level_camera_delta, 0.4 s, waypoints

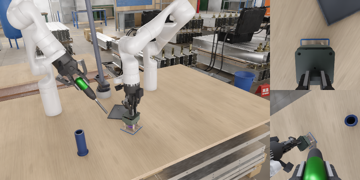R -232 315 750, 48 87 9, -85 49 -17, 32. L -27 492 820, 1 100 -1, 59 0 80, 17. Camera 605, -1 43 90, 100 3 0

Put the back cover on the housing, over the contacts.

R500499500500500501468 L498505501501499501483
